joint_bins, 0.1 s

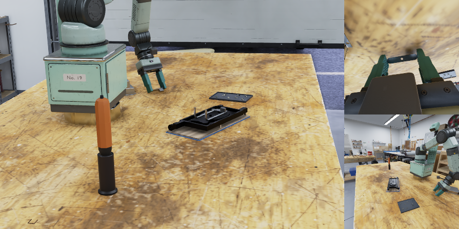R joints -68 64 16 104 -59 49 -8, 154 346 20, 37 -32 -87, 64 76 -1, 59. Camera 637 -1728 570, -19 94 -30, 98 19 -2

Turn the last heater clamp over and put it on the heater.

128 129 128 128 128 128 128 152
